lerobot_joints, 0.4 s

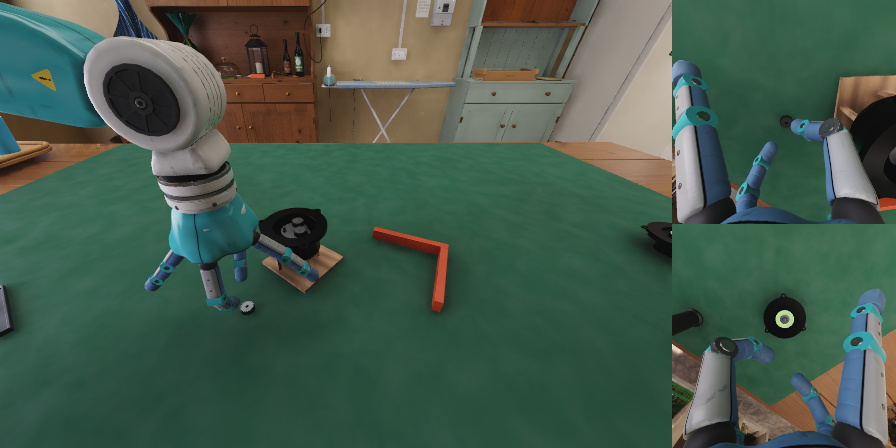R joints 55 86 -57 66 -84 86 -96, 446 -628 190, -1 0 -100, 0 -100 0, 30, tips 0 -22 112, 92 0 112, 0 21 111, -95 0 110. L joints 73 38 -86 109 -107 76 88, 373 108 50, 0 0 -100, 100 1 0, 26, tips 0 20 123, 96 0 109, 0 -19 123, -96 0 108. Torso joints 438. Base. Head -3 35. Camera 165 -5 288, 82 -5 -58, -6 -100 0
{"right_j1.pos": 55.3, "right_j2.pos": 85.6, "right_j3.pos": -56.6, "right_j4.pos": 66.4, "right_j5.pos": -84.1, "right_j6.pos": 86.1, "right_j7.pos": -96.2, "right_grip.pos": 24, "right_thumb_x.pos": 0.0, "right_thumb_y.pos": -22.1, "right_thumb_z.pos": 111.5, "right_index_x.pos": 91.9, "right_index_y.pos": 0.0, "right_index_z.pos": 112.3, "right_middle_x.pos": 0.0, "right_middle_y.pos": 21.0, "right_middle_z.pos": 110.7, "right_ring_x.pos": -95.0, "right_ring_y.pos": 0.0, "right_ring_z.pos": 109.7, "left_j1.pos": 72.5, "left_j2.pos": 37.9, "left_j3.pos": -85.6, "left_j4.pos": 108.9, "left_j5.pos": -106.6, "left_j6.pos": 76.2, "left_j7.pos": 88.2, "left_grip.pos": 20, "left_thumb_x.pos": 0.0, "left_thumb_y.pos": 19.6, "left_thumb_z.pos": 122.7, "left_index_x.pos": 96.1, "left_index_y.pos": 0.0, "left_index_z.pos": 108.7, "left_middle_x.pos": 0.0, "left_middle_y.pos": -19.4, "left_middle_z.pos": 123.1, "left_ring_x.pos": -96.2, "left_ring_y.pos": 0.0, "left_ring_z.pos": 108.1, "t1.pos": 437.9, "forward.pos": 0.0, "left.pos": 0.0, "turn_left.pos": 0.0, "pan.pos": -3.3, "tilt.pos": 35.1}

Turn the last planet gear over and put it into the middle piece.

{"right_j1.pos": 55.3, "right_j2.pos": 85.6, "right_j3.pos": -56.6, "right_j4.pos": 66.4, "right_j5.pos": -84.0, "right_j6.pos": 86.1, "right_j7.pos": -96.2, "right_grip.pos": 23, "right_thumb_x.pos": 0.0, "right_thumb_y.pos": -22.0, "right_thumb_z.pos": 111.5, "right_index_x.pos": 95.0, "right_index_y.pos": 0.0, "right_index_z.pos": 109.2, "right_middle_x.pos": 0.0, "right_middle_y.pos": 21.1, "right_middle_z.pos": 110.7, "right_ring_x.pos": -97.1, "right_ring_y.pos": 0.0, "right_ring_z.pos": 107.6, "left_j1.pos": 72.6, "left_j2.pos": 37.5, "left_j3.pos": -85.5, "left_j4.pos": 108.8, "left_j5.pos": -106.6, "left_j6.pos": 76.4, "left_j7.pos": 89.1, "left_grip.pos": 21, "left_thumb_x.pos": 0.0, "left_thumb_y.pos": 18.8, "left_thumb_z.pos": 122.6, "left_index_x.pos": 95.9, "left_index_y.pos": 0.0, "left_index_z.pos": 109.3, "left_middle_x.pos": 0.0, "left_middle_y.pos": -19.7, "left_middle_z.pos": 123.3, "left_ring_x.pos": -95.7, "left_ring_y.pos": 0.0, "left_ring_z.pos": 108.5, "t1.pos": 437.7, "forward.pos": 0.0, "left.pos": 0.0, "turn_left.pos": 0.0, "pan.pos": -3.3, "tilt.pos": 35.1}
